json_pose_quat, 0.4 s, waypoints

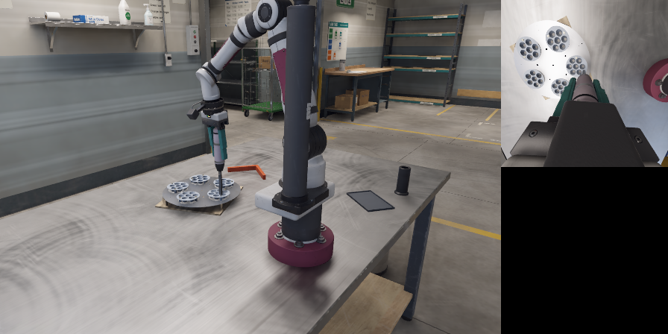R 333 -45 185, -1 -13 -99, -100 9 0, 32. Camera -425 704 510, 61 -72 -33, -77 -64 -1
{"arm": {"position": [0.333, -0.045, 0.185], "rotation": [0.046, 0.672, -0.738, 0.043], "gripper": 0.032}}

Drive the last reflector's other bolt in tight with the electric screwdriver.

{"arm": {"position": [0.333, -0.045, 0.184], "gripper": 0.000}}
